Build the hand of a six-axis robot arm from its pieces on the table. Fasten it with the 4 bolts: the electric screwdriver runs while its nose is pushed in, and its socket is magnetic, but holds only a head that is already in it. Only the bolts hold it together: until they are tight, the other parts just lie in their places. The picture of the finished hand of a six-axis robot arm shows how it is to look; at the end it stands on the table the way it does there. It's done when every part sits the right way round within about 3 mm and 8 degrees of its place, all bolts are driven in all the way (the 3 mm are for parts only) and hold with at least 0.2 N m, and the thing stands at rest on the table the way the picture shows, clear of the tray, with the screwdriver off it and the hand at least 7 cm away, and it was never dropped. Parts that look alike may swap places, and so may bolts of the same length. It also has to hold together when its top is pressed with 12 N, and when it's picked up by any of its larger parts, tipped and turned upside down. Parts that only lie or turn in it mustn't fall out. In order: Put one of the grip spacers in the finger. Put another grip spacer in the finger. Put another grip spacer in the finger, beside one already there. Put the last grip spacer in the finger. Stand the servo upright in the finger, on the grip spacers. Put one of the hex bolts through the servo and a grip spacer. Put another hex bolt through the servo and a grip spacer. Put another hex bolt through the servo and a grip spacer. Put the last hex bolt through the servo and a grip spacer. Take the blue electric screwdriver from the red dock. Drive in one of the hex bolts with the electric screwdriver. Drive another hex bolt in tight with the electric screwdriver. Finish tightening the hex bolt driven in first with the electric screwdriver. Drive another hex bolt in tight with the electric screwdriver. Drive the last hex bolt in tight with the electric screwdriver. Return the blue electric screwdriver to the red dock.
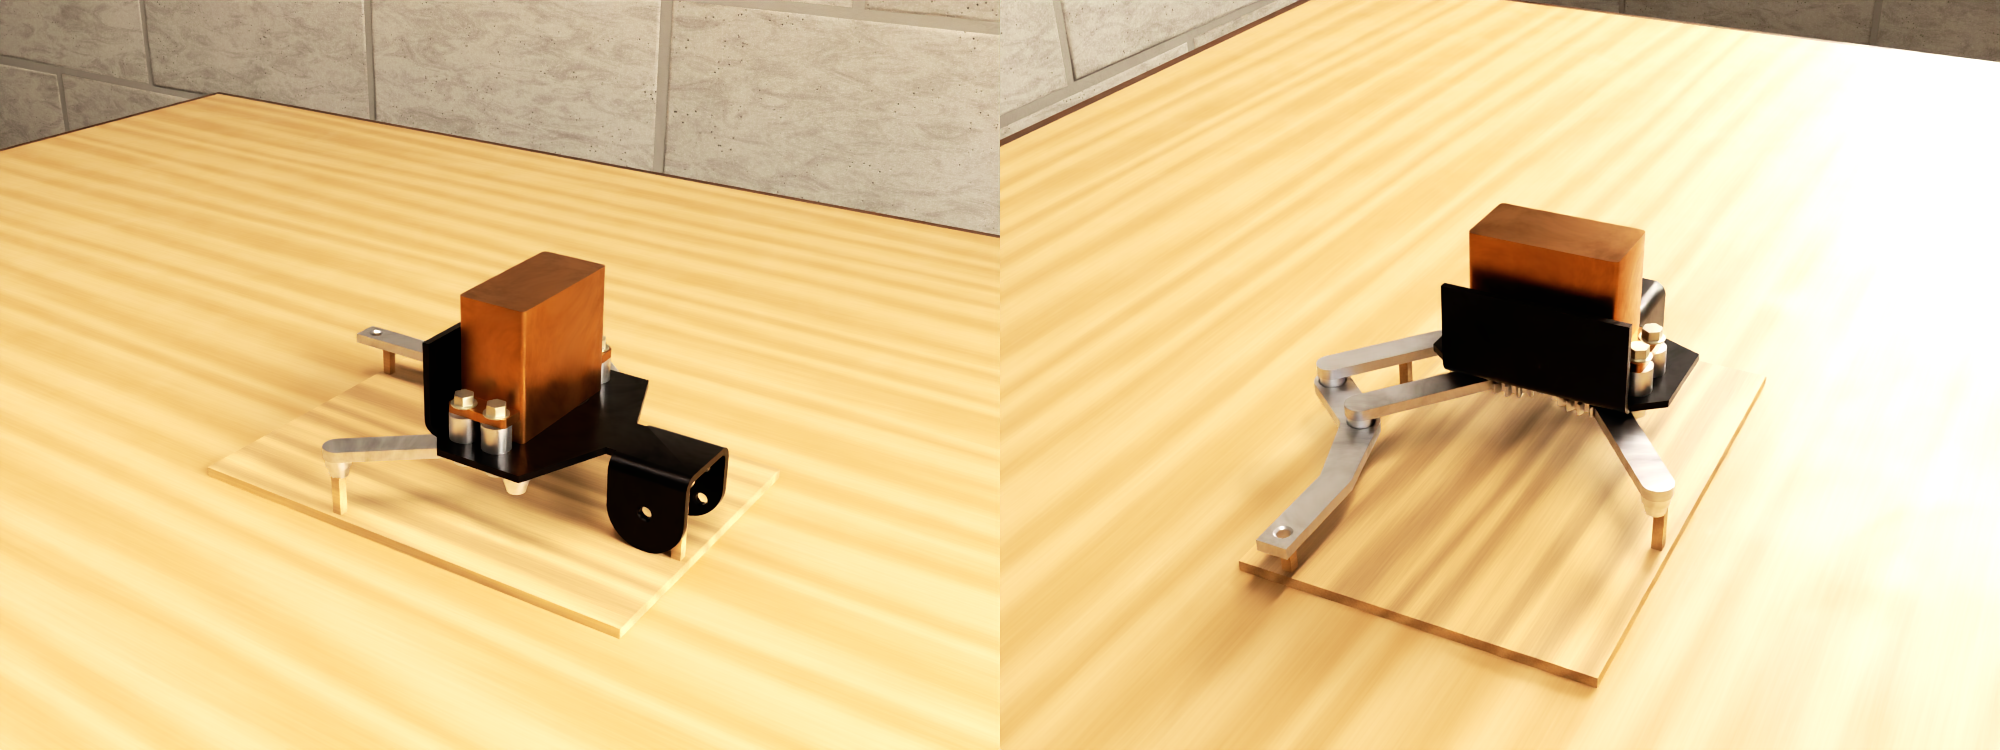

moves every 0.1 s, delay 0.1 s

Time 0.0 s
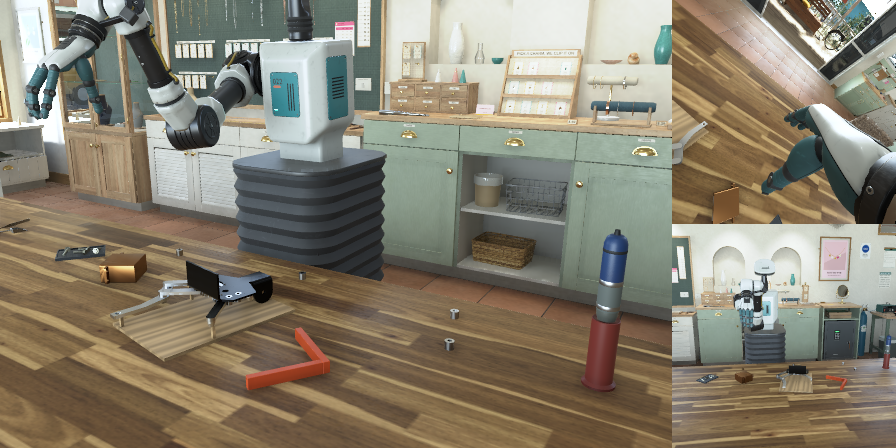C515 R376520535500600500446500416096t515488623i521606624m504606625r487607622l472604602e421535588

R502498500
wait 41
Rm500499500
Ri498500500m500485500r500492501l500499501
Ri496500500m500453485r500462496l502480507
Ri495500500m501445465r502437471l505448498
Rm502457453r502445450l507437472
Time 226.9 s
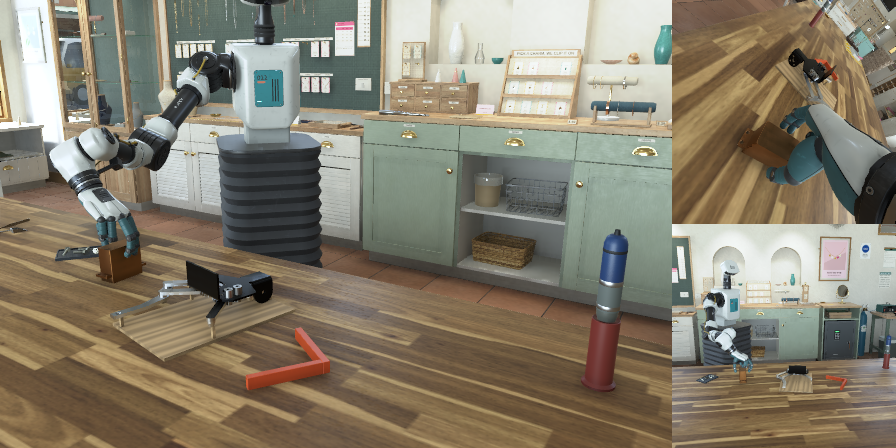C515 R379599565500600500586500448066t515506624i524587625m506587625r490540566l479539559e373556652

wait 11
Rt500506500i500495500m500495500
hold
Ri500495500m500495500
Rt500504500i500495500m500495500
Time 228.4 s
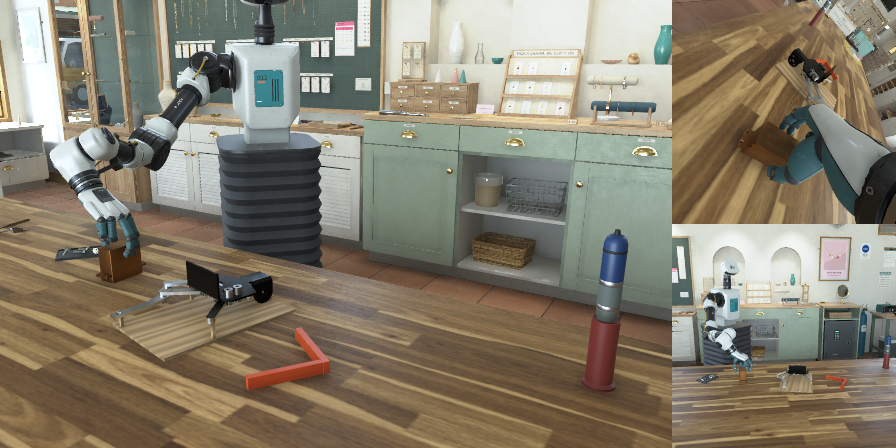C515 R379599565500600500586500448057t515511624i524583625m506583625r490540566l479539559e373556652

Rt500504500i500495500m500495500
Rt500504500i500495500m500495500
Rt500504500i500495500m500495500
Rt500504500i500495500m500495500
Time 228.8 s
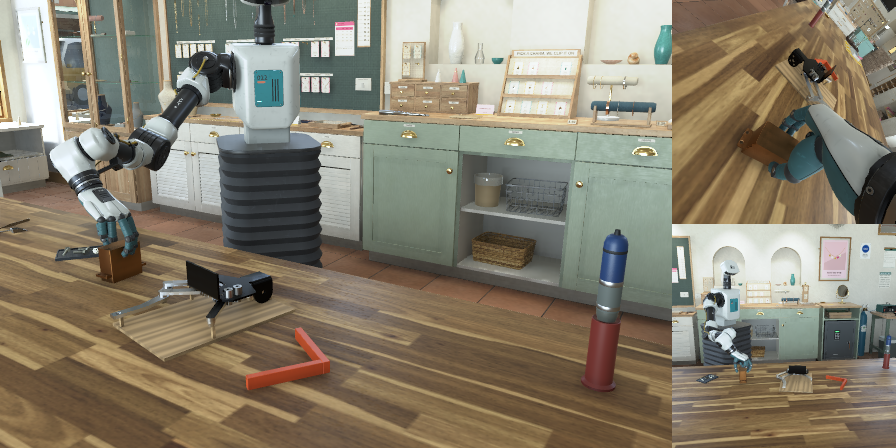C515 R379599565500600500586500448047t515515624i524578625m506577625r490540566l479539559e373556652

Rt500504500i500495500m500495500
Rt500504500i500495500m500499500
Rt500504500i499500500m500501500
Rt500504500i500501500m500501500
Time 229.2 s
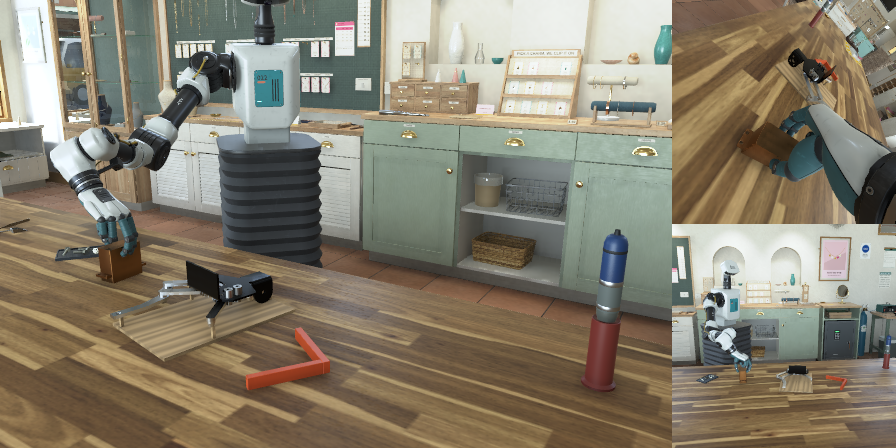C515 R380599565500600500586500448040t515519624i524573626m506574626r490540566l479539559e373556652

Rt500507499i499495499m500495499
Rt501517496i499488498m500489497r500500497l500501498
Rt502528492i498482496m499484495l501500497
Rt503529491i498482496m499484495r500500497
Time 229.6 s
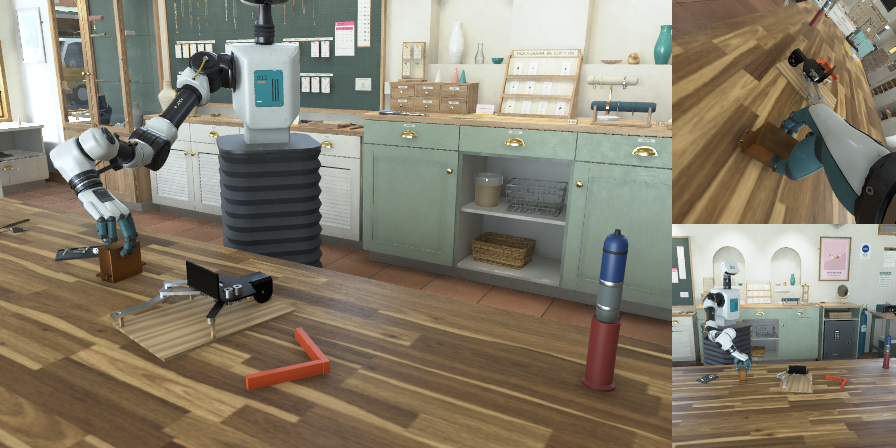C515 R379599565500600500586500448036t515522624i523572625m506573625r490540564l479540558e373556652

Rt503530490i498482495m499484494r500500497l501501498
Rr500500497l501500498
Rm500484495l500500498
Rr500500497l500500498
Rl500500498
Rr500501497l500501498
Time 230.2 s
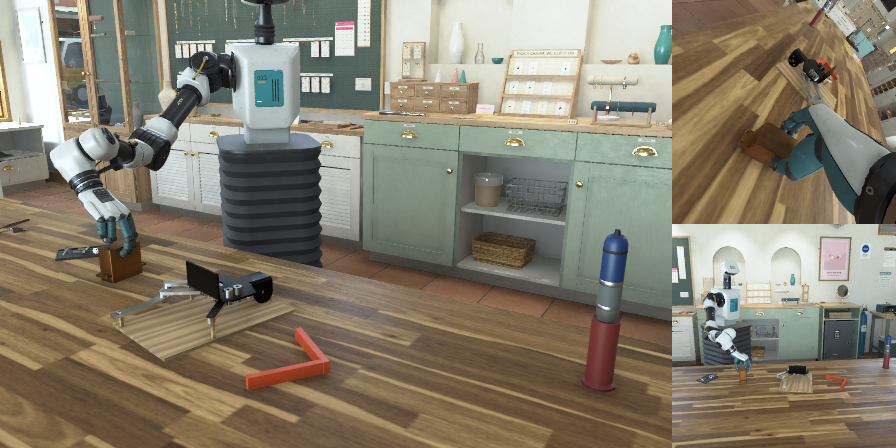C515 R379599565500600500586500448035t515522624i523572625m506572625r490540559l479540554e373556652

Rl500501498
hold
Rr500501499l500501499
Rl500501499
hold
Rr499501499
hold
hold
hold
hold
hold
hold
hold
hold
Rt502530490
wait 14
Ri499483495
hold
hold
Ri498483496
hold
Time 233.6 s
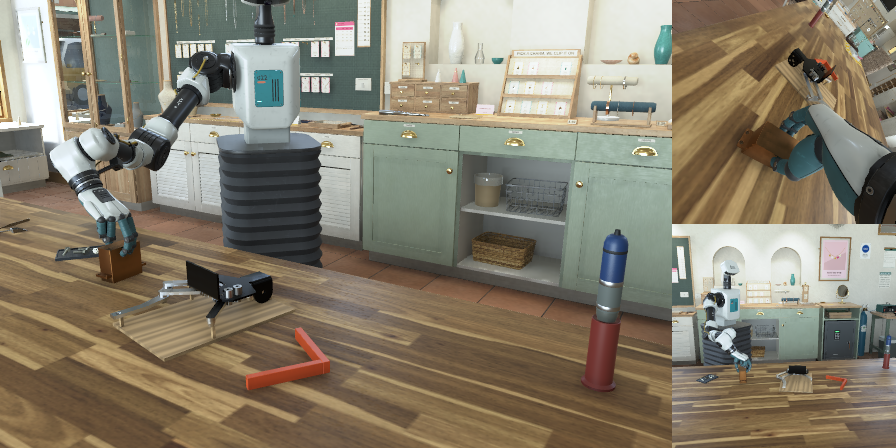C515 R379599565500600500586500448035t515522624i524572625m507573625r490542556l478542551e373556652

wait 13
R501495501
R500485501
R500473500499501500500
R501461499499503500500t503530490
R503463500500507500500
